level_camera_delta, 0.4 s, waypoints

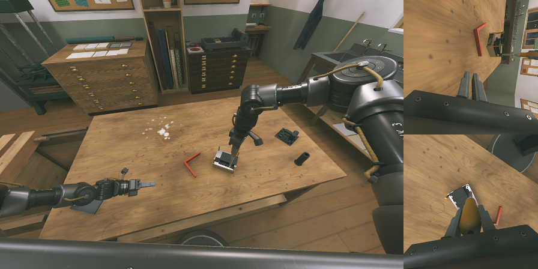R 168 547 392, -1 100 0, -59 0 -81, 34. L -262 713 278, 81 51 31, 56 -82 -13, 7. Base. Camera 802, 0 75 66, 100 0 0

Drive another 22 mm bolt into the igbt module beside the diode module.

R519510506501515500466 L393510490442469500501 B500500500
